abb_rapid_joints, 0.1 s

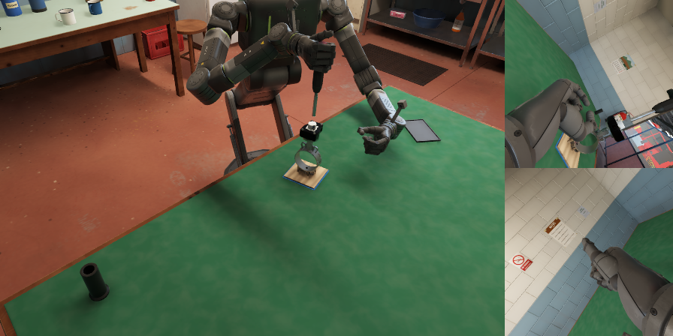R joints 67 29 -46 114 5 -59 138, 597 -43 441, 58 81 3, 81 -58 8, 0, tips 66 95 80, 22 38 66, 5 34 61, -11 34 62, -29 46 73. L joints 40 20 -31 62 140 -44 -6, 608 57 150, -10 -97 23, -99 10 1, 4, tips 18 -34 106, 18 -61 108, 6 -44 74, -10 -40 66, -21 -39 60. Torso joints 248. Base. Camera 1429 -578 835, -73 24 -64, 31 95 0
T_ROB_R: MoveAbsJ [67.2,29.1,-46.3,113.9,5.4,-58.7,138.4], vmax, fine, tool0;
T_ROB_R: g_MoveTo 0.0;
T_ROB_R: Set_thumb [66.0,94.9,79.8];
T_ROB_R: Set_index [21.6,37.6,65.8];
T_ROB_R: Set_middle [4.6,34.1,60.9];
T_ROB_R: Set_ring [-11.1,33.8,61.6];
T_ROB_R: Set_little [-28.8,45.9,72.9];
T_ROB_L: MoveAbsJ [40.1,19.8,-31.0,62.5,139.8,-44.0,-5.6], vmax, fine, tool0;
T_ROB_L: g_MoveTo 3.7;
T_ROB_L: Set_thumb [18.0,-33.5,106.0];
T_ROB_L: Set_index [18.0,-60.7,108.0];
T_ROB_L: Set_middle [6.3,-43.7,73.8];
T_ROB_L: Set_ring [-9.8,-40.1,65.8];
T_ROB_L: Set_little [-20.9,-39.1,59.7];
Set_torso [247.6];
Set_base [0.0,0.0,0.0];

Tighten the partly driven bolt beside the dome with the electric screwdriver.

T_ROB_R: MoveAbsJ [67.9,29.0,-47.0,109.6,7.3,-56.0,137.9], vmax, fine, tool0;
T_ROB_R: Set_thumb [64.0,95.5,79.9];
T_ROB_R: Set_index [21.7,39.5,62.7];
T_ROB_R: Set_middle [4.7,37.2,57.0];
T_ROB_R: Set_ring [-11.2,35.8,58.7];
T_ROB_R: Set_little [-28.9,46.0,71.8];
T_ROB_L: MoveAbsJ [40.1,19.7,-30.9,62.3,139.8,-44.1,-5.8], vmax, fine, tool0;
T_ROB_L: g_MoveTo 3.2;
T_ROB_L: Set_thumb [18.1,-33.9,106.0];
T_ROB_L: Set_index [17.9,-60.7,107.9];
T_ROB_L: Set_middle [6.2,-43.2,73.6];
T_ROB_L: Set_ring [-9.9,-40.6,65.5];
T_ROB_L: Set_little [-20.7,-39.1,59.8];
Set_torso [248.7];
Set_base [0.1,-0.1,0.0];
